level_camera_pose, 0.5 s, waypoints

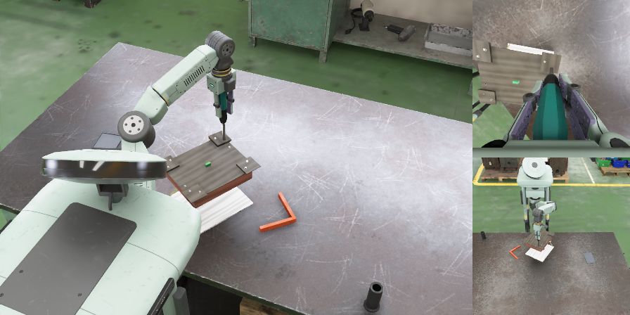R -59 1121 1412, 0 100 -1, 70 0 71, 27. Base. Camera 1448, -1 69 73, 100 1 0
R485780603500600499570500571027 B500500500

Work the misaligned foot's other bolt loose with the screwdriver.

R485780603500600499571501571000
